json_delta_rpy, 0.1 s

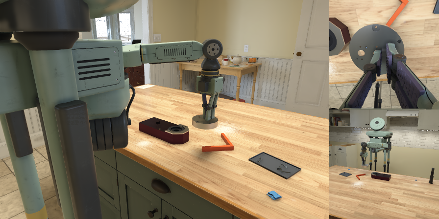R 702 31 925, 0 0 -100, -8 -100 0, 7. Base. Camera -3 -406 1222, 69 65 -32, 68 -73 -1

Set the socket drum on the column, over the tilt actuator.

{"arm": {"position": {"x": 1.5, "y": 21.5, "z": -4.0}, "rotation": {"roll": -0.1, "pitch": 0.0, "yaw": 0.9}, "grip": 0.00}}
